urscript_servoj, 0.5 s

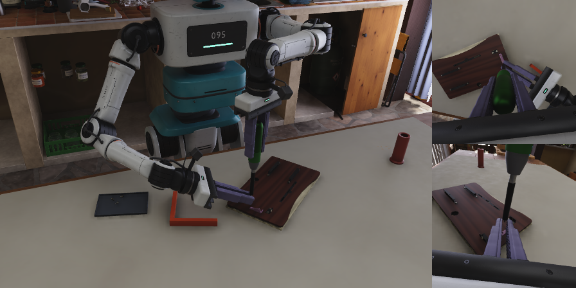R joints 21 33 -29 89 -83 57 -69, 500 -62 55, 24 89 -40, 97 -26 0, 9. L joints 98 -2 -88 62 -84 95 85, 501 -54 214, 0 0 -100, 34 -94 0, 32. Torso joints 336. Base. Camera 1269 -531 774, -77 37 -52, 42 91 2
servoj([0.3590, 0.5712, -0.5045, 1.5605, -1.4454, 0.9877, -1.2056]) # right
rq_move(236) # right
servoj([1.7066, -0.0411, -1.5338, 1.0798, -1.4606, 1.6627, 1.4800]) # left
rq_move(191) # left
set_torso([0.336])
set_base([0.000, 0.000, 0.0000])

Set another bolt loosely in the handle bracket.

servoj([0.3355, 0.5961, -0.4838, 1.5647, -1.4176, 0.9987, -1.2338]) # right
servoj([1.7086, -0.0412, -1.5332, 1.0804, -1.4607, 1.6647, 1.4812]) # left
rq_move(254) # left
set_base([0.000, 0.000, 0.0005])
